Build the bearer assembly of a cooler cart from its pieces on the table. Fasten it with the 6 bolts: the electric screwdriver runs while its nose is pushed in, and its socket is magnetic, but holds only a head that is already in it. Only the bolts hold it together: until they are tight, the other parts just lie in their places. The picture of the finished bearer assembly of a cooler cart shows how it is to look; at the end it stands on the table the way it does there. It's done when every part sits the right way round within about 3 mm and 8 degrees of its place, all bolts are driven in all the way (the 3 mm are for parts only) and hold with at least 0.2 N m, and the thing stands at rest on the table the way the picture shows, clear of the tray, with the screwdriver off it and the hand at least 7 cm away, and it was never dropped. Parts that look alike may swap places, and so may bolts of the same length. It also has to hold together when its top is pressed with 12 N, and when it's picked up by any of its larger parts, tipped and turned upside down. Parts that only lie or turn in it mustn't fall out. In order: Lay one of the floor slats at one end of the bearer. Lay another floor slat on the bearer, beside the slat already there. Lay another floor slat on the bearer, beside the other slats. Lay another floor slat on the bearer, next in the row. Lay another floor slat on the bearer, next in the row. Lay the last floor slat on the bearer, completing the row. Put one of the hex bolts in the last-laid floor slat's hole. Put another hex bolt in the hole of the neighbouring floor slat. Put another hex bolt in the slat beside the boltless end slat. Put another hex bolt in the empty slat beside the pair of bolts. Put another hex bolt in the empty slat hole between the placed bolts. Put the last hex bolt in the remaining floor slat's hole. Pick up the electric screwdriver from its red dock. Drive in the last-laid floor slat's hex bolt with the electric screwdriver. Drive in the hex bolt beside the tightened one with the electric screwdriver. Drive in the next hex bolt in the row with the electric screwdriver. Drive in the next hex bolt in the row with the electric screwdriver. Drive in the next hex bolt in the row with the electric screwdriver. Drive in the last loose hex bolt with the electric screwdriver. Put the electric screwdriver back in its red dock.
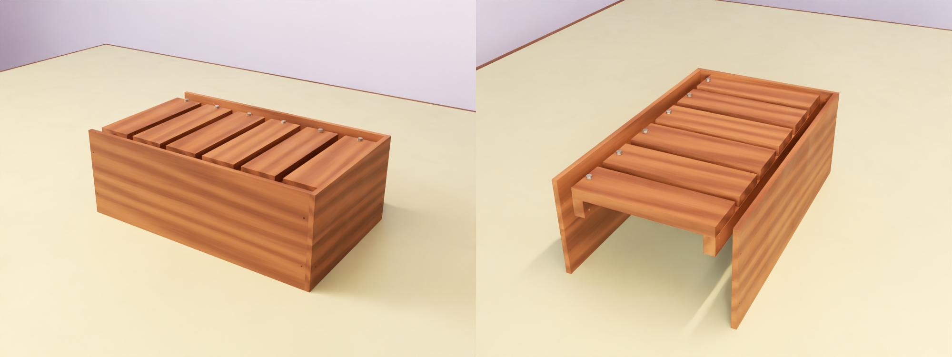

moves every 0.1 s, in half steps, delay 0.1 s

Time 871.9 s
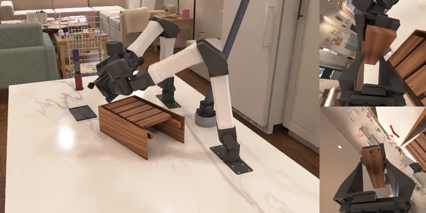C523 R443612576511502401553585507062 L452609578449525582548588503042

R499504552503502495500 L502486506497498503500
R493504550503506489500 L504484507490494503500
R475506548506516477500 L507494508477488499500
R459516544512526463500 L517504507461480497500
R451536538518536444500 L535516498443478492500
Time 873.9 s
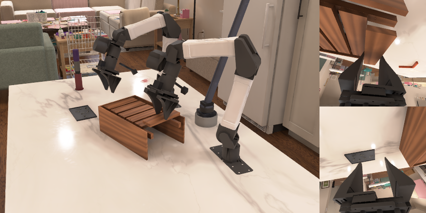C523 R443642635472593477549493413062 L502637542464588467561495421042

R526486544521526485500 L501512496
R512490526512516492500 L499506496
hold
hold
hold
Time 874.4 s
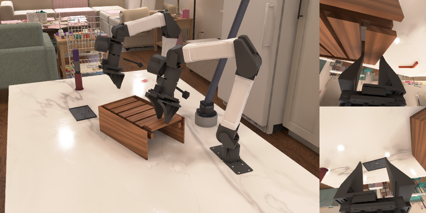C523 R449640642478597492535500406062 L503640541465588467561494421042

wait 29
L495498497
L494508495499498503500
L494516494498496501500
L496518495
L495516497
L497518499497498499500
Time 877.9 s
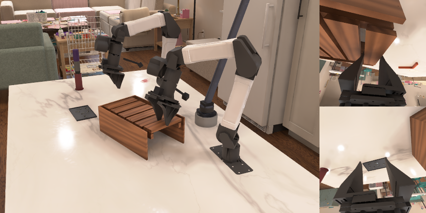C523 R449640642478597492535500406062 L502642541465588466562494421042

L498516501
L488510510503500503500
L479510519506500506500
L481512519
L489514512503498503500
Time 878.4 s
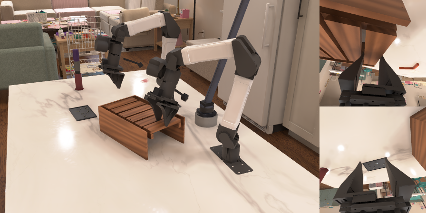C523 R449640642478597492535500406062 L502643542465588467561495421042

L497518505502498499500
L506522500501498496500
L506522498
L506522500
hold
hold
L506522500498498494500
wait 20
L506522500
hold
hold
hold
hold
hold
L517520495496498489500
L532518488494498481500
L541518485493500477500
L541516485
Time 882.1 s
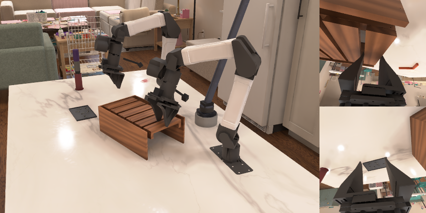C523 R449640642478597492535500406062 L502643542466588466561494421042

L532520490495500485500
L518524499499500490500
L515526500499498490500
L515526500
L514526498499498490500
hold
hold
hold
L515526500
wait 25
L515524500500500492514
L508516500500500494503
L499506498500498500500
L492502507
L498502501500500500500
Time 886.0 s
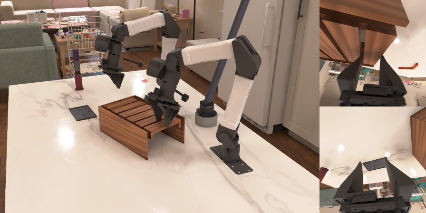C523 R449640642478597492535500406062 L502643541465587466562495422045

hold
L499502503
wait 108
R498500501501504497500 L498500501
R494498495499510496500 L498494501
R483498486496522493491 L496490501
R466500471493538490500 L496484501
R450504461491554484485 L496478501
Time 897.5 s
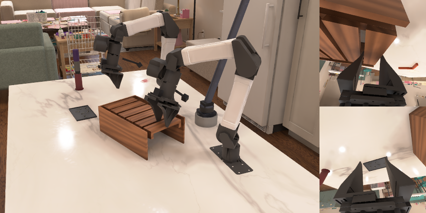C523 R447640640480598492526497403053 L502643541465588466562495422045

R440510454490564482500 L498476501
R432518450492570480490 L497470497501502496500
R423530446491578478500 L495462489501506491500
R416542444493584477489 L489460478505516484500
R415554447497586476500 L483468459509526476500
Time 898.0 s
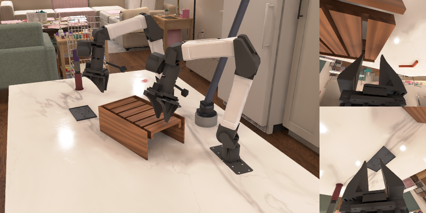C523 R430644628490599493468491406026 L501636540467589468560493420045

R420560451497582478492 L478476442515536472500
R432564462498570480500 L476482430518542476500
R450564474501554483500 L473484420520546483500
R470562484500536487500 L469482407523550493500
R485554492500520492500 L466482395521552502500
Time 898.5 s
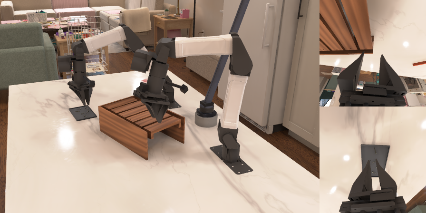C523 R414658618502600495421499439017 L495631524476597489530497405045

R495544497499510496500 L467482387518552511500
R500538500 L473482385514550517500
R504530501 L479482383511548524500
R502520499501502496500 L485482383507542529500
L492482385501538531500
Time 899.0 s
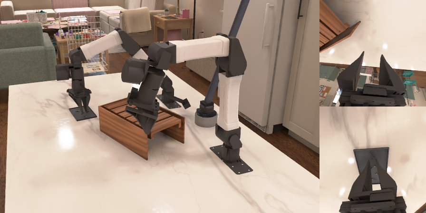C523 R413664618502600495418499443017 L488627496463592513487509401045

R501516502 L497484394497534530500
L499486415496526526500
L502490439496518520500
L502492460498510513500
L502496479500506506500
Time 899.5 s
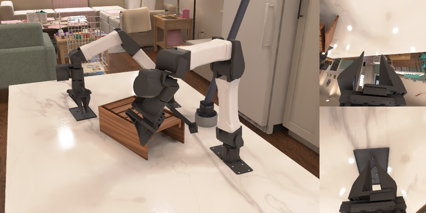C523 R413664618503600495418500443017 L488623475447583519464499407045

L500498492
L499500498503502501500
hold
hold
hold
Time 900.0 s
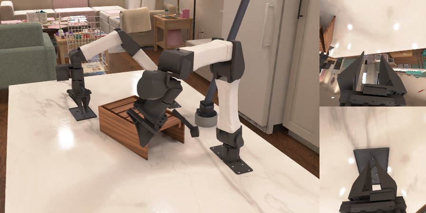C523 R413664618503600495418500443017 L488623473446582520463498407045

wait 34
R496514501501502497500
R490516501502502499500
R489516499
R489516499502500499500
R490518501
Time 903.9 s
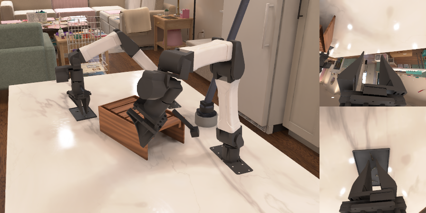C523 R412666618504600496418501443017 L488623473446582520463498407045

R491520505504502499500
R495522504
R495526506505502496489
R497522505
hold
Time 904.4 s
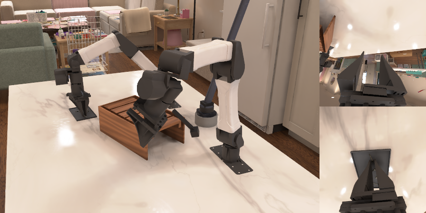C523 R412668618505600498418503443006 L488623473446582520463498407045

hold
hold
R497518503502500499497
R494516502502500499504
R496514501
R494512502
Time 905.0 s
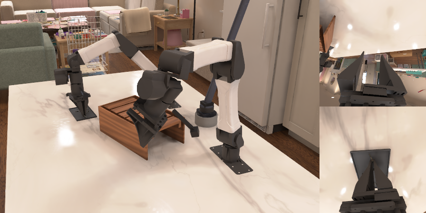C523 R412668618505600497418503443006 L488623473446582520463498407045

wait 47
R496510501
R496500501500500500500
R497486503
R499464496501498504500
R498442492500494508500
R496418489500492513500
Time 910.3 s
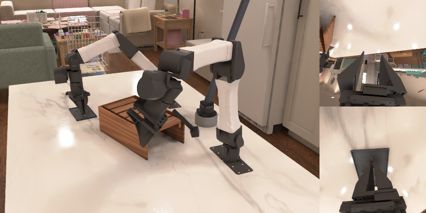C523 R412665617505600498418503442006 L488623473446582520463498407045

R496398480500488519500
R496394461503480529500
R499406444504472534500
R508434431509466535500
R516462424513462534500
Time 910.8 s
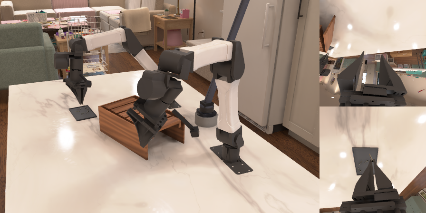C523 R412648607487599500430491429006 L488623473446582520463498407045

R520472408514458540500
R526472394514454544500
R535466389512454545500
R540464391509456543500
R545460396507460544500
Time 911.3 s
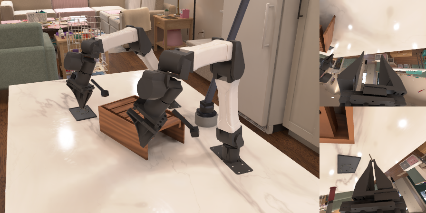C523 R419643582455589499465482408006 L488623473446582520463498407045

R552456398505462542500
R559450400504464541500
R563446407502468539500
R570444414499470538500
R577444418497472539500
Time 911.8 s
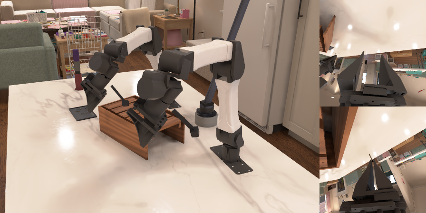C523 R434635558432571485499479402006 L488623473446582520463498407045

R583442424495474537500
R589440431494476535500
R594438439493478531500
R596438445490480530500
R601438454490482528500
